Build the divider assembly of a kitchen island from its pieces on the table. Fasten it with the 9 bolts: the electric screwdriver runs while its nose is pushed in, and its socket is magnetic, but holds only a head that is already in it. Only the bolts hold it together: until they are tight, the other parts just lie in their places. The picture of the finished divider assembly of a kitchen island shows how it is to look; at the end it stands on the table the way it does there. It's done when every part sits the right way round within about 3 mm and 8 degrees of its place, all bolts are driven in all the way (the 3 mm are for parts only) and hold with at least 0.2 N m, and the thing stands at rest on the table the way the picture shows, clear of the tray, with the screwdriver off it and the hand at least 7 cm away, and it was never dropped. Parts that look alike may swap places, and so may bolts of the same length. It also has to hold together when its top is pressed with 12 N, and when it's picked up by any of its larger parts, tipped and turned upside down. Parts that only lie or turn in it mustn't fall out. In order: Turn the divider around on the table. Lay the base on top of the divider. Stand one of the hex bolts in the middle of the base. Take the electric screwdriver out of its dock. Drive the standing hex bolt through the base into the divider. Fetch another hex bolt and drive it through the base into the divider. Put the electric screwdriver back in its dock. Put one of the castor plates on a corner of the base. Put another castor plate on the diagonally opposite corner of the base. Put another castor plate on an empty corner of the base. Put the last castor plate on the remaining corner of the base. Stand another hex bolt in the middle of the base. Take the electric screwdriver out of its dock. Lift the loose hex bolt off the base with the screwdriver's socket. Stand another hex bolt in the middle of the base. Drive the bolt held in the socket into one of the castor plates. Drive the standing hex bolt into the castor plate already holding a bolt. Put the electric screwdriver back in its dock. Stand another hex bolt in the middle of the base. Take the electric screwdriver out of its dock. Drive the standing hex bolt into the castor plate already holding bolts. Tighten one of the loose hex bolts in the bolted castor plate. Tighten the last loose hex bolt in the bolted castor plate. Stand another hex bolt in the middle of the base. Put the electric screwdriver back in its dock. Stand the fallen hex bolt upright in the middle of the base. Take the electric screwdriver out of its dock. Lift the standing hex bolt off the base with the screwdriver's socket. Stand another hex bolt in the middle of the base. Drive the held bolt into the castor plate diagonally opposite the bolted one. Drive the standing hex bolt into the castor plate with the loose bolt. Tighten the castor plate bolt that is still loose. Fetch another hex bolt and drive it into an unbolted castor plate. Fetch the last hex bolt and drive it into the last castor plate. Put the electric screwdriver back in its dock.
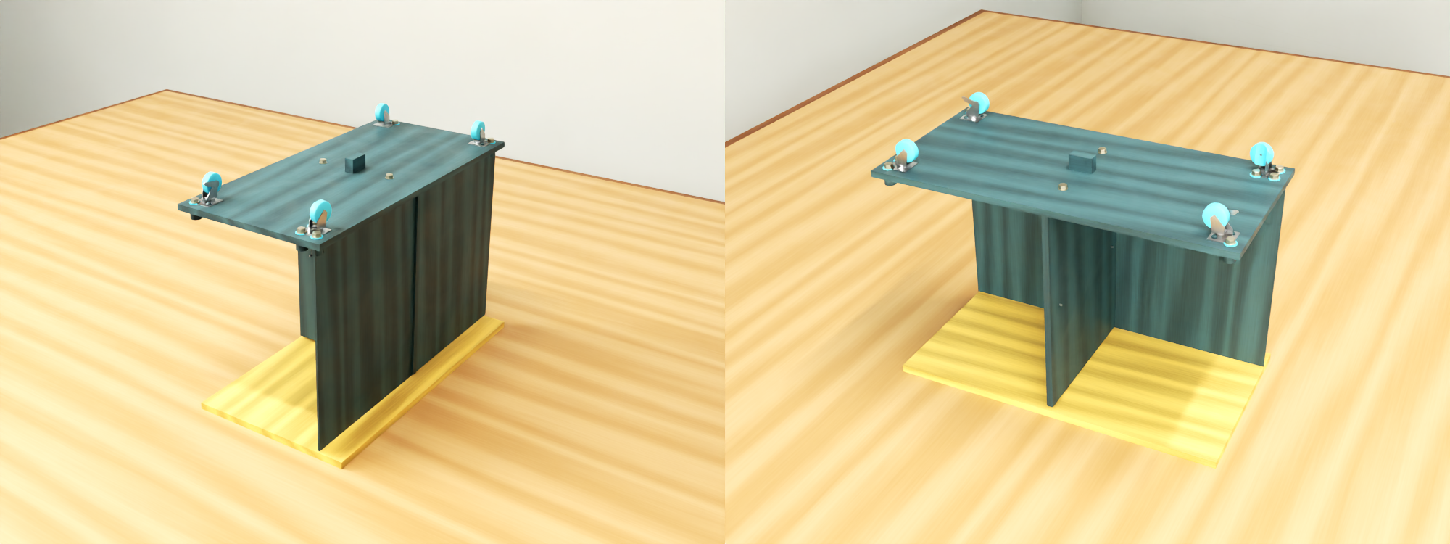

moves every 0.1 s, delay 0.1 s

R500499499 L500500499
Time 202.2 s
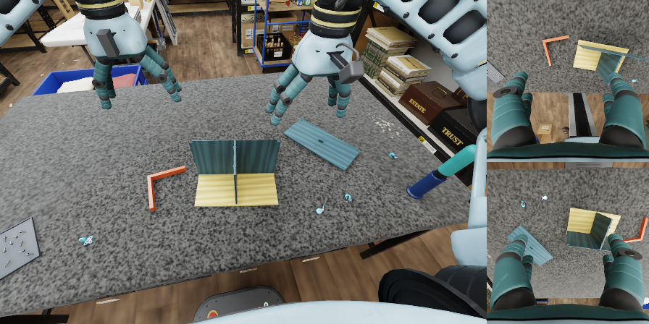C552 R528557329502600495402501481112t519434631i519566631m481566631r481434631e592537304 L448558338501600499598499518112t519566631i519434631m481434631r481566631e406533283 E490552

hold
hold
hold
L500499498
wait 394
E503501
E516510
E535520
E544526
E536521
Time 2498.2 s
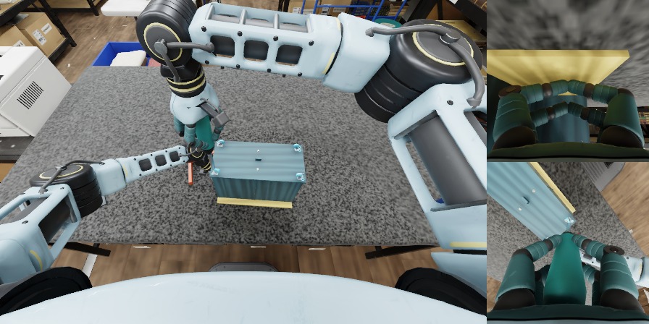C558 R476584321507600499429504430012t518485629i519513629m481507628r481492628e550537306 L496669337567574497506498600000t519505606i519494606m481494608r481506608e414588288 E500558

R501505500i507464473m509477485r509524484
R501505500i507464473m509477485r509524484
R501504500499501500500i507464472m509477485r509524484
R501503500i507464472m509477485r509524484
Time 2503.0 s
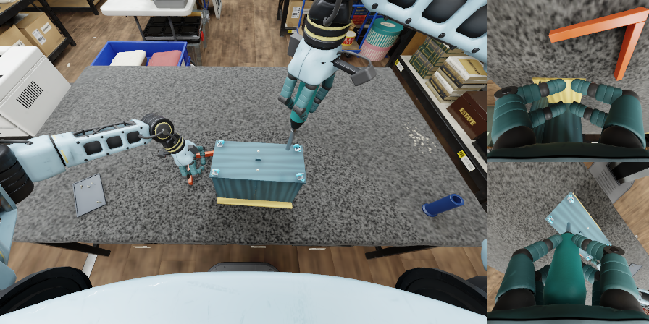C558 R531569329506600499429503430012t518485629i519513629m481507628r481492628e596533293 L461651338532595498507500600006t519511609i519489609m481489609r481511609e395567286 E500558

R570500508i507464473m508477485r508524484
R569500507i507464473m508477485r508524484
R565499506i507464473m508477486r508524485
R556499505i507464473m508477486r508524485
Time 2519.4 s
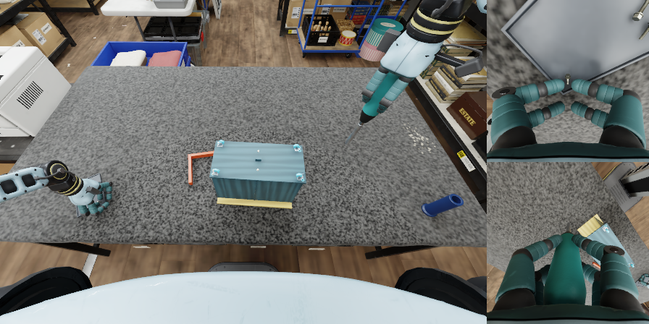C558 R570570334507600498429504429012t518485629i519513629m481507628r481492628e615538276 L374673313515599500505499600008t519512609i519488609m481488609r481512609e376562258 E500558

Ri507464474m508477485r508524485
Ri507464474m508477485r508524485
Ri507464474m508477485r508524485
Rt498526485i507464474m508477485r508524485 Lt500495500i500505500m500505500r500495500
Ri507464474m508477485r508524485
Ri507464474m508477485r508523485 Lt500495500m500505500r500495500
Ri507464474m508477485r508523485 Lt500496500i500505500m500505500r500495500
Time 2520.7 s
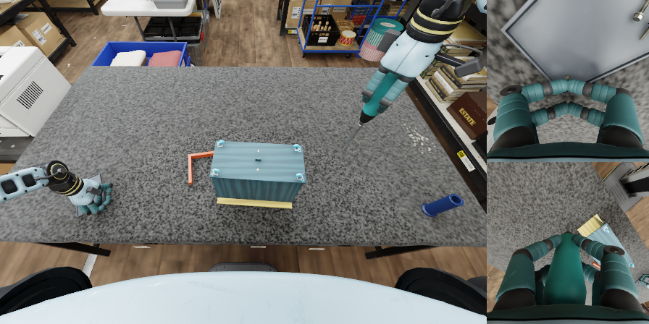C558 R570570334507600498429504429012t518485629i519513629m481507628r481492628e615538276 L374673313515599500505499600000t519505608i519494608m481495608r481506608e376562258 E500558

Ri507464474m508477485r508524485
Ri507464474m508477485r508524485
Ri507464474m508477485r508524485
Ri507464474m508477485r508523485
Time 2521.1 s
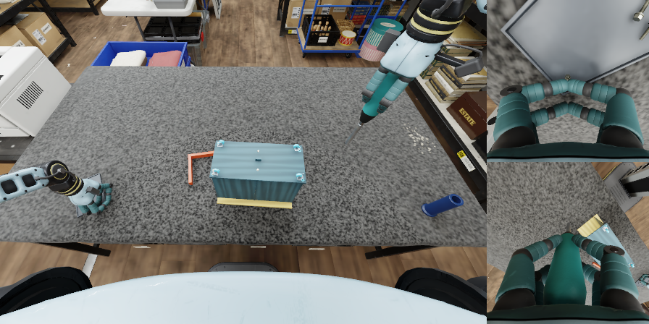C558 R570570334507600498429504429012t518485629i519513629m481507628r481492628e615538276 L374673313515599500505499600000t519505608i519494608m481495608r481506608e376562258 E500558

Ri507464474m508477485r508523485 L501499499500497500500
Ri507464474m508477485r508523485 L501499501500491500500
Ri507464474m508477485r508524485 L500499502500485500500
Ri507464474m508477485r508524485 L500499503500481500500
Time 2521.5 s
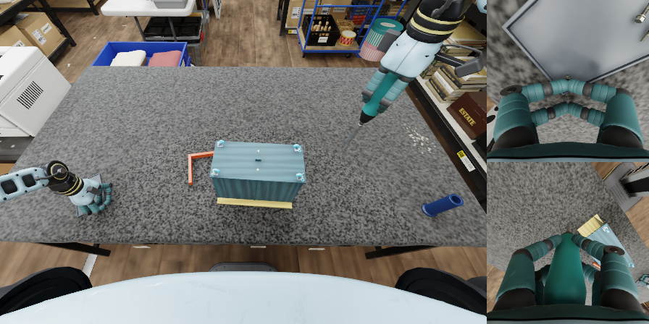C558 R570570334507600498429504429012t518485629i519513629m481507628r481492628e615538276 L374673313515599501500499600000t519505608i519494608m481495608r481506608e376562258 E500558

Ri507464474m508477485r508523485 L499499503500479500500
Ri507464474m508477485r508523485 L499499503500478500500
Ri507464474m508477485r508523485 L499499503500478500500
Ri507464474m508477485r508524485 L499500503500478500500
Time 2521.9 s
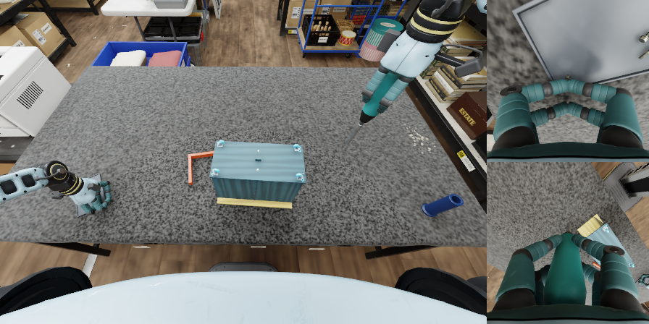C558 R570570334507600498429504429012t518485629i519513629m481507628r481492628e615538276 L374673315514599504477499597000t519505608i519494608m481495608r481506608e376562258 E500558

Ri507464474m508477485r508524485 L499500503500479500500
Ri507464474m508477485r508523485 L499500503500479500500
Ri507464474m508477485r508523485 L499499503500479500500
Ri507464474m508477485r508523485 L498499503500478500500
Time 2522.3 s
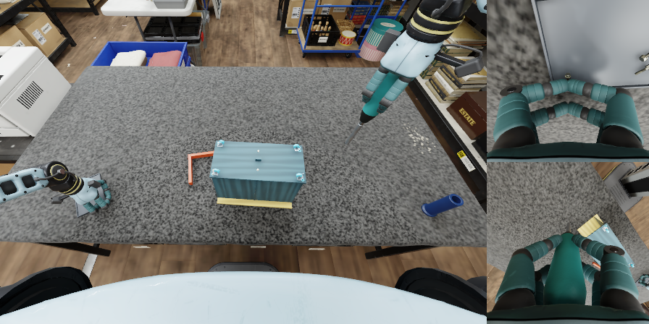C558 R570570334507600498429504429012t518485629i519513629m481507628r481492628e615538276 L373673316513599507455499589000t519505608i519494608m481495608r481506608e376562258 E500558

Ri507464474m508477485r508523485 L498499503500478500500
Ri507464474m508477485r508523485 L498499503500478500500
Ri507464474m508477485r508523485 L498499502500479500500
Ri507464474m508477485r508523485 L498498502501479500500
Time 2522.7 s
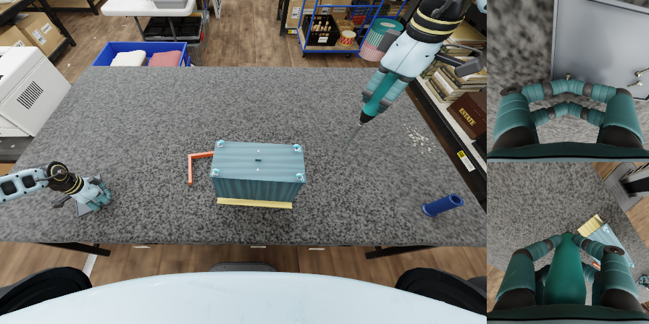C558 R570570334507600498429504429012t518485629i519513629m481507628r481492628e615538276 L372673318511599510435500576000t519505608i519494608m481495608r481506608e376562258 E500558

Ri507464474m508477485r508523485 L498499502501482500500
Ri507464474m508477485r508523485 L499499501500488500500
Ri507464474m508477485r508523485 L499499500500494500500
Ri507464474m508477485r508523485
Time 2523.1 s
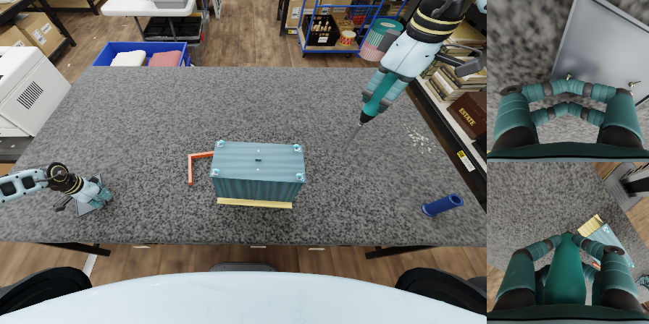C558 R570570334507600498429504429012t518485629i519513629m481507628r481492628e615538276 L371673318509599512422499563000t519505608i519494608m481495608r481506608e376562257 E500558

Ri507464474m508477485r508523485
Ri507464474m508477485r508523485
Ri507464474m508477485r508523485
Ri507464474m508477485r508523485
Ri507464474m508477485r508523485 Lt500497497i500506495m500506495r500494495
Ri507464474m508477485r508523485 Lt500503500i500499499m500499499r500501499
Ri507464474m508477485r508523485 Lt500506501i500495501m500494501r500506501
Ri507464474m508477485r508523485 Lt500506501i500494501m500494501r500506501
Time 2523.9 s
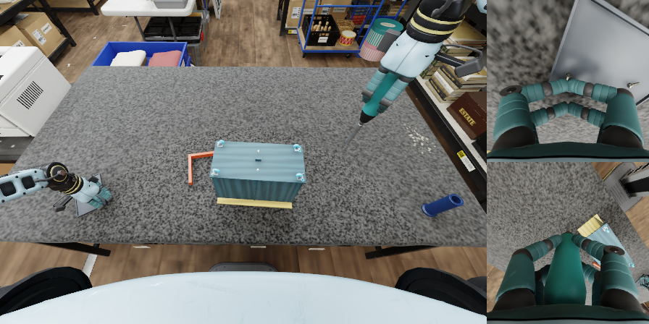C558 R570570334507600498429504429012t518485629i519513629m481507628r481492628e615538276 L371673318509599512421499562000t519507608i519494608m481494608r481507608e376562257 E500558

Ri507464474m508477485r508523485 Lm500495501
Ri507464474m508477485r508523485
Ri507464474m508477485r508523485
Ri507464474m508477485r508523485
Ri507464474m508477485r508523485 L501498499
Ri507464474m508477485r508523485 L501495499
Ri507464474m508477485r508523485 L500491498
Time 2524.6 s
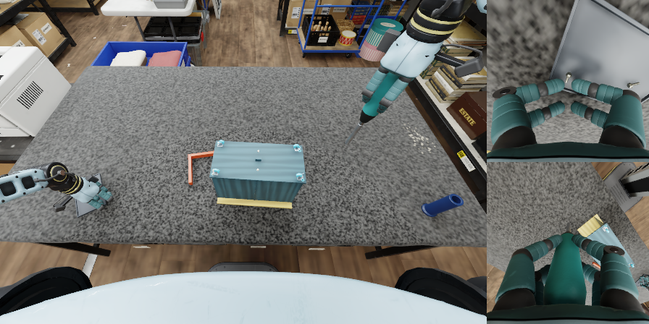C558 R570570334507600498429504429012t518485629i519513629m481507628r481492628e615538276 L371673318509599512421499562007t519512609i519488609m481488609r481512609e376562257 E500558

Ri507464474m508477485r508523485 L500487498
Ri507464474m508477485r508523485 L500488498
Ri507464474m508477485r508523485
Ri507464474m508477485r508523485
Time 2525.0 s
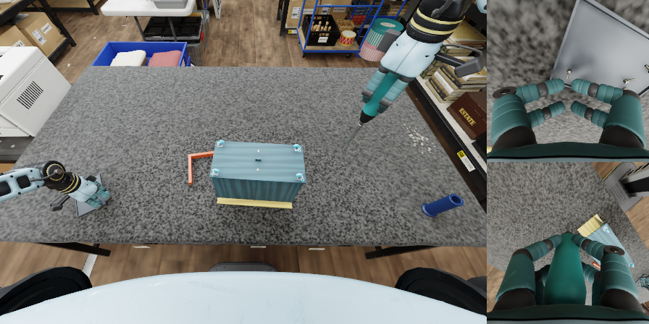C558 R570570334507600498429504429012t518485629i519513629m481507628r481492628e615538276 L371670318508599512421499562007t519512609i519488609m481488609r481512609e375560256 E500558

Ri507464474m508477485r508523485
Ri507464474m508477485r508523485
Ri507464474m508477485r508523485
Ri507464474m508477485r508523485
Ri507464474m508477485r508523485
Ri507464474m508477485r508523485
Ri507464474m508477485r508523485
Ri507464474m508477485r508523485
Ri507464474m508477485r508523485
Ri507464474m508477485r508523485 L500499499500502500500
Ri507464474m508477485r508523485 L499498498500510500500
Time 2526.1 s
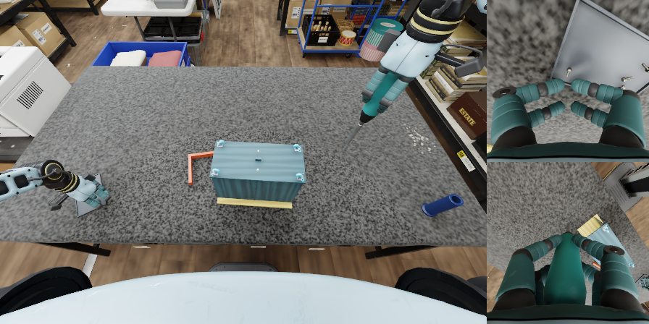C558 R570570334507600498429504429012t518485629i519513629m481507628r481492628e615538276 L371669318509599512421499562007t519512609i519488609m481488609r481512609e375560255 E500558

Ri507464474m508477485r508523485 L497498496500520500500
Ri507464474m508477485r508523485 L496497495500532500500
Ri507464474m508477485r508523485 L495497494500541500500
Ri507464474m508477485r508523485 L495497495501546500500
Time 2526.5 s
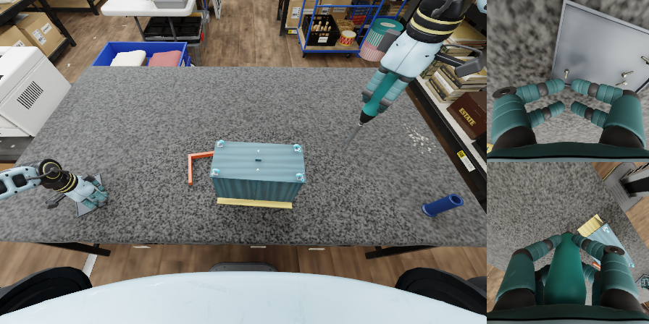C558 R570570334507600498429504429012t518485629i519513629m481507628r481492628e615538276 L371668317511599510433500575007t519512609i519488609m481488609r481512609e375560255 E500558

Ri507464474m508477485r508523485 L495497494501549500500
Ri507464474m508477485r508523485 L495497494500550500500
Ri507464474m508477485r508523485 L495496494500550500500
Ri507464474m508477485r508523485 L496496493500550500500
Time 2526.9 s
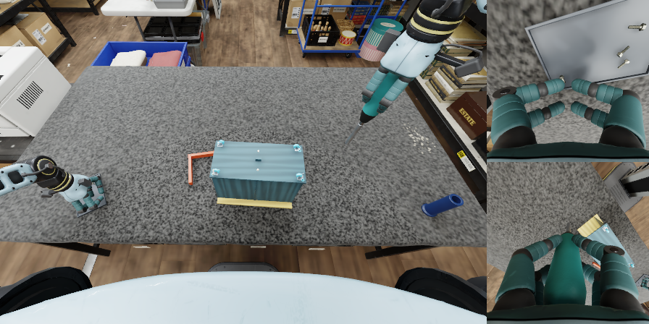C558 R570570334507600498429504429012t518485629i519513629m481507628r481492628e615538276 L369668316515599504479499598007t519512609i519488609m481488609r481512609e375561256 E500558

Ri507464474m508477485r508523485 L496496493500550499500e502500508
Ri507464474m508477485r508523485 L496497493500550499500
Ri507464474m508477485r508523485 L495497494500550500500
Ri507464474m508477485r508523485 L495497493500550500500
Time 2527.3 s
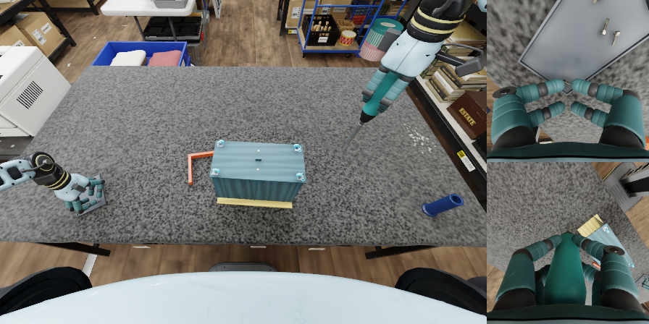C558 R570569334507600498429504429012t518485629i519513629m481507628r481492628e615538276 L368666313515599496534499594007t519512609i519488609m481488609r481512609e376561258 E500558

Ri507464474m508477485r508523485 L496497493500550500500
Ri507464474m508477485r508523485 L496497493500550500500
Ri507464474m508477485r508523485 L497497493500550500500
Ri507464474m508477485r508523485 L497497493500550500500
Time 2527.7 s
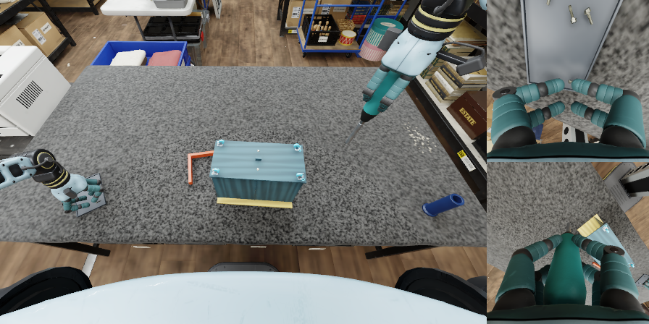C558 R570569334507600498429504429012t518485629i519513629m481507628r481492628e615538276 L366665311511599488578499562007t519512609i519488609m481488609r481512609e376561259 E500558

Ri507464474m508477485r508523485 L497497494500550500500
Ri507464474m508477485r508523485 L497497493499550500500
Ri507464474m508477485r508523485 L496496493499550500500
Ri507464474m508476485r508523485 L496497493499550500500
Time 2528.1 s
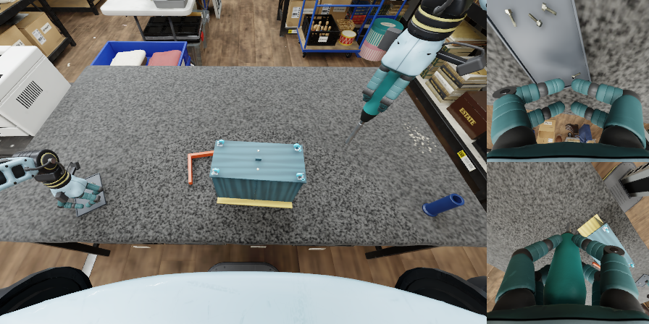C558 R570569334507600498429504429012t518485629i519513629m481507628r481492628e615538276 L365665309503599484599499512007t519512609i519488609m481488609r481512609e375560258 E500558

Ri507464474m508476485r508523485 L496497493500549500500
Ri507464474m508477485r508523485 L497500493500546500500
Ri507464474m508477485r508523485 L498504494500540500500
Ri507464474m508477485r508523485 L499512495500527500500
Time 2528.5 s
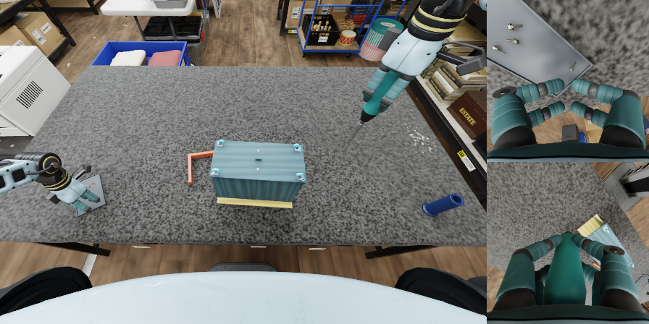C558 R570569334507600498429504429012t518485629i519513629m481507628r481492628e614538276 L363664307494599485591499459007t519512609i519488609m481488609r481512609e374559255 E500558

Ri507464474m508476485r508523485 L499517497e504505509
Ri507464474m508476485r508523485 L500514498
Ri507464474m508477485r508523485 L500508499
Ri507464474m508477485r508523485
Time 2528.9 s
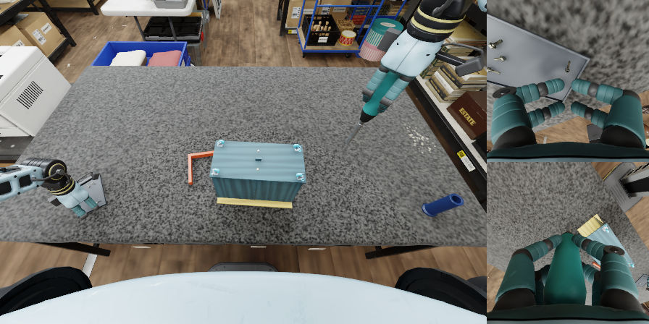C558 R570570334507600498429504429012t518485629i519513629m481507628r481492628e615538276 L363669306491599486579499439007t519512609i519488609m481488609r481512609e375561257 E500558

Ri507464474m508477485r508523485
Ri506464474m508476485r508523485
Ri506464474m507476485r508523485
Ri506464474m507476484r508523485
Ri506464474m507477484r508523485
Ri506464474m507477484r508523485
Ri506464474m507477485r508523485
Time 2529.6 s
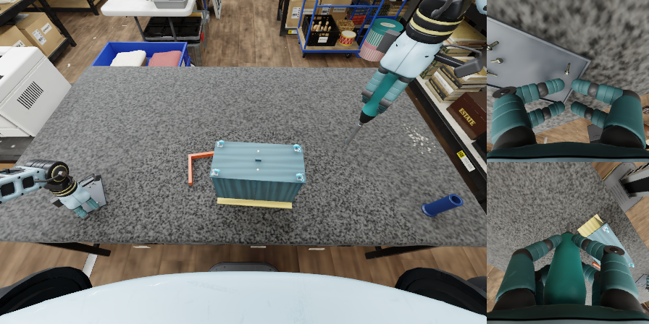C558 R570570334507600498429504429012t518485629i519513629m481507628r481492628e615538276 L363670306491599486579499439007t519512609i519488609m481488609r481512609e375561257 E500558

Ri506464474m507477485r508523485
Ri506464474m507477485r508523485
Ri506464474m507477485r508523485
Ri506464474m507477485r508523485
Ri506464474m507477485r508523485
Ri506464474m507477485r508523485
Ri506464474m507477485r508523485
Ri506464474m507477485r508523485
Ri506464474m507477485r508523485
Ri506464474m507477485r508523485
Ri506464474m507477485r508523485
Ri506464474m507477485r508523485
Ri506464474m507477485r508523485
Ri506464474m507477485r508523485
Ri506464474m507477485r508523485
Ri506464474m507477484r508523485
Ri506464474m507477484r508523485
Ri506464474m507477485r508523485
Ri506464474m507477485r508523485
Ri506464474m507477485r508523485
Ri506464474m507477485r508523485
Ri506464474m507477484r508523485
Ri506464474m507477484r508523485
Ri506464474m507477485r508523485
Ri506464474m507477485r508523485
Ri506464474m507477485r508523485
Ri506464475m507477485r508523485
Ri506464475m507477485r508523485
Ri506464474m507477484r508523485
Ri506464474m507477485r508523485
Ri506464474m507477485r508523485
Ri506464475m507477485r508523485
Ri506464475m507477485r508523485
Ri506464475m507477485r507523485
Ri506464474m507477484r507523485
Ri506464474m507477484r507523485
Ri506464475m507477485r507523485
Ri506464475m507477485r507523485
Ri506464475m507477485r507523485
Ri506464475m507477485r507523485
Ri506464475m507477485r507523485
Ri506464475m507477485r507523485
Ri506464475m507477485r507523485
Ri506464475m507477485r507523485
Ri506464475m507477485r507523485
Ri506464475m507477485r507523485
Ri506464475m507477485r507523485
Ri506464475m507477485r507523485
Ri506464475m507477485r507523485
Ri506464475m507477485r507523485
Ri506464475m507477485r507523485
Ri506464475m507477485r507523485
Ri506464475m507477485r507523485 L500499500500502500500
Ri506464475m507477485r507523485 L499498502500509500500
Ri506464475m507477485r507523485 L499498505501516499500
Ri506464475m507477485r507523485 L499497506501520499500
Ri506464475m507477485r507523485 L500497506501520499500
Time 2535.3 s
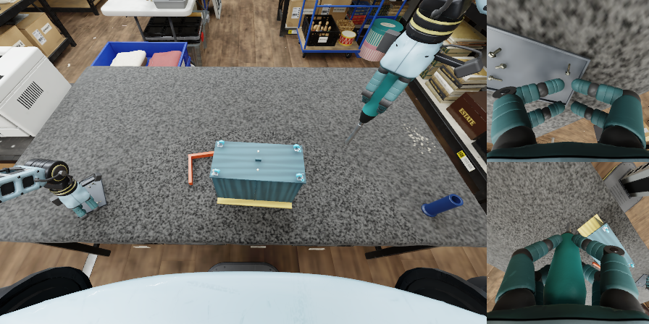C558 R570570334507600498429504429012t518485629i519513629m481507628r481492628e615538276 L362670307490599488572499431007t519512609i519488609m481488609r481512609e375561257 E500558

Ri506464475m507477485r507523485 L500498504501514500500
Ri506464475m507477485r507523485
Ri506464475m507477485r507523485 L500499500
Ri506464475m507477485r507523485 L500499499500501500500
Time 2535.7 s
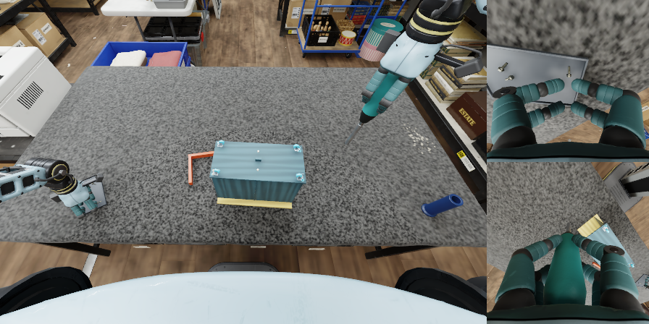C558 R570570334507600498429504429012t518485629i519513629m481507628r481492628e615538276 L362669309489599490561499421007t519512609i519488609m481488609r481512609e375561257 E500558

Ri506464475m507477485r507523485
Ri506464475m507477485r507523485
Ri506464475m507477485r507523485
Ri506464475m507477485r507523485
Ri506464475m507477485r507523485 L500500499
Ri506464475m507477485r507523485 L500502498
Ri506464475m507477485r507523485 L501503498
Ri506464475m507477485r507523485 L501504499
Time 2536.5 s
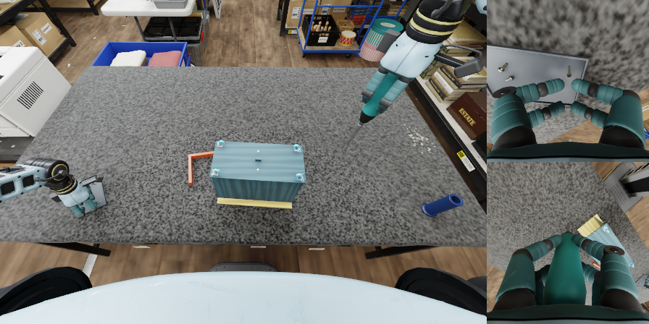C558 R570570334507600498429504429012t518485629i519513629m481507628r481492628e615538276 L362670309489599490561499421007t519512609i519488609m481488609r481512609e375561257 E500558

Ri506464475m507477485r507523485 L501505499
Ri506464475m507477485r507523485 L501505499
Ri506464475m507477485r507523485 L501505499
Ri506464475m507477485r507523485 L500504499
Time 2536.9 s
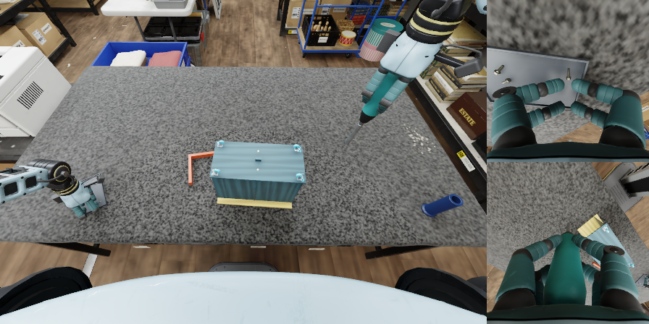C558 R570570334507600498429504429012t518485629i519513629m481507628r481492628e615538276 L362671309489599490561499421007t519512609i519488609m481488609r481512609e376562258 E500558

Ri506464475m507477485r507523485 L500504499
Ri506464475m507477485r507523485
Ri506464475m507477485r507523485
Ri506464475m507477485r507523485
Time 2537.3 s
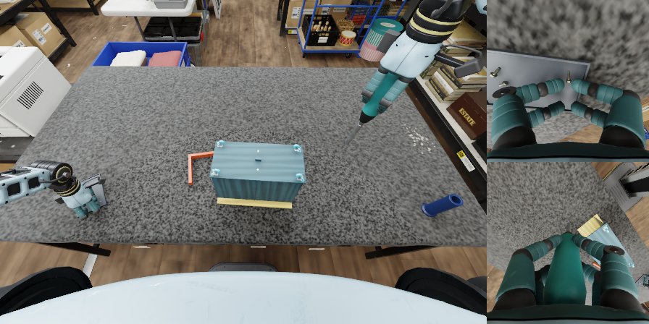C558 R570570334507600498429504429012t518485629i519513629m481507628r481492628e615538276 L362673309489599490561499421007t519512609i519488609m481488609r481512609e376563259 E500558

Ri506464475m507477485r507523485
Ri506464475m507477485r507523485
Ri506464475m507477485r507523485
Ri506464475m507477485r507523485 Lt500495500i500505500m500505500r500495500
Ri506464475m507477485r507523485
Ri506464475m507477485r507523485 Lt500495500i500505500m500505500r500495500
Ri506464475m507477485r507523485 L500499499t500496500i500505500m500505500r500495500
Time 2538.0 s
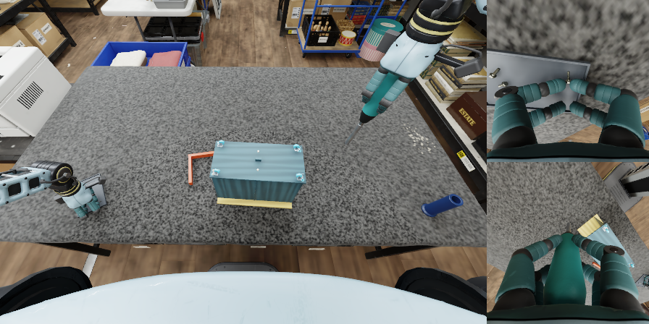C558 R570570334507600498429504429012t518485629i519513629m481507628r481492628e615538276 L362673309489599490561499421001t519508609i519491609m481491610r481509609e376563259 E500558

Ri506464475m507477485r507523485 Lt500498498i500503497m500503497r500497497
Ri506464475m507477485r507523485 Li500503497m500503497r500497497
Ri506464475m507477485r507523485 Lt500496497i500505496m500505496r500495496
Ri506464475m507477485r507523485 Li500506497
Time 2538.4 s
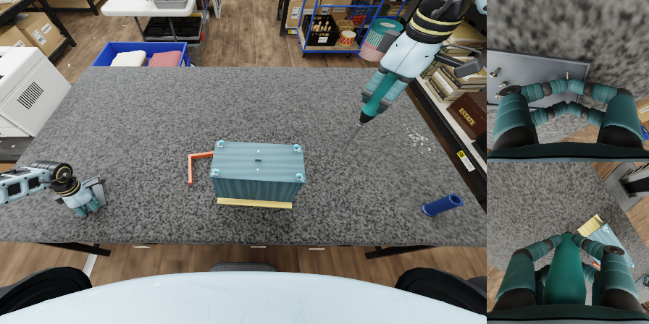C558 R570570334507600498429504429012t518485629i519513629m481507628r481492628e615538276 L362673309489599490561499421000t519507609i519493609m481494609r481506609e376563259 E500558

Ri506464475m507477485r507523485 Li500506497m500506497r500494497
Ri506464475m507477485r507523485 Lt500496497i500506496m500506496r500494496
Ri506464475m507477485r507523485 Lt500495497i500507495m500507496
Ri506464475m507477485r507523485 Lm500507495r500493495
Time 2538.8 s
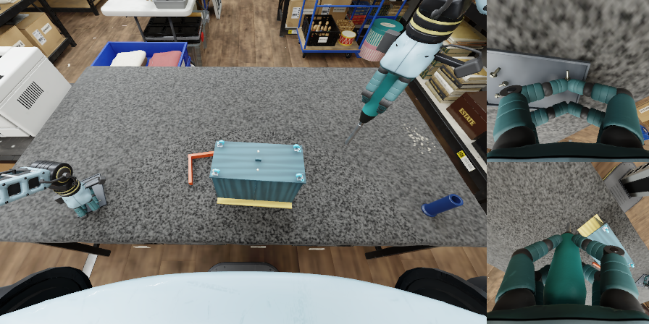C558 R570570334507600498429504429012t518485629i519513629m481507628r481492628e615538276 L362673309489599490561499421000t519506609i519493609m481494609r481506609e376563259 E500558

Ri506464475m507477485r507523485 Li500508494
Ri506464475m507477485r507523485 Lt500494496i500509493m500508494r500492494
Ri506464475m507477485r507523485 Li500510493r500491494
Ri506464475m507477485r507523485 Lm500509493r500491493
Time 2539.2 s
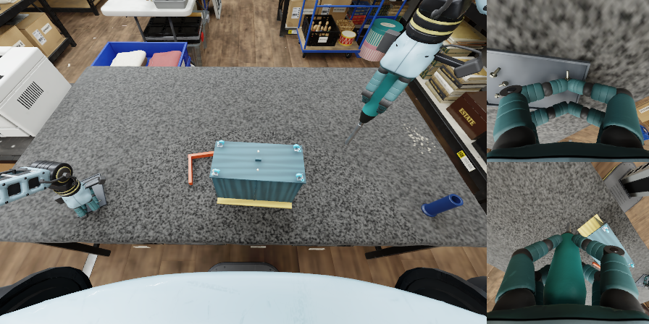C558 R570570334507600498429504429012t518485629i519513629m481507628r481492628e615538276 L362673309489599490561499421000t519506609i519493609m481495609r481506609e376563259 E500558

Ri506464475m507477485r507523485 L500500500
Ri506464475m507477485r507523485 L501500501i500510492
Ri506464475m507477485r507523485 L502500503
Ri506464475m507477485r507523485 L502500504
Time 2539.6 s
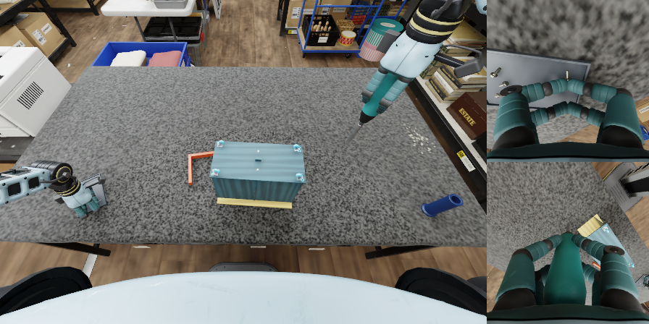C558 R570570334507600498429504429012t518485629i519513629m481507628r481492628e615538276 L362673309489599490561499421000t519506609i519493609m481495609r481505608e376563259 E500558

Ri506464475m507477485r507523485 L501500505
Ri506464475m507477485r507523485 L501500505
Ri506464475m507477485r507523485 L500500504
Ri506464475m507477485r507523485
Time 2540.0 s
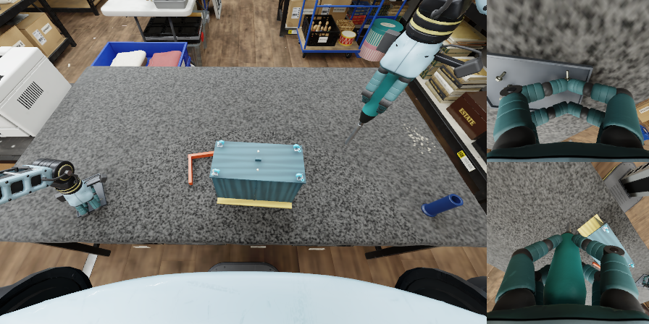C558 R570570334507600498429504429012t518485629i519513629m481507628r481492628e615538276 L362673311489599490561499421000t519506609i519493609m481495609r481505608e377563260 E500558

Ri506464475m507477485r507523485
Ri506464475m507477485r507523485
Ri506464475m507477485r507523485
Ri506464475m507477485r507523485
Ri506464475m507477485r507523485
Ri506464475m507477485r507523485 Lt500495496i500509493m500507494r500493494
Ri506464475m507477485r507523485 Lt500498499i500504498m500503498r500497498
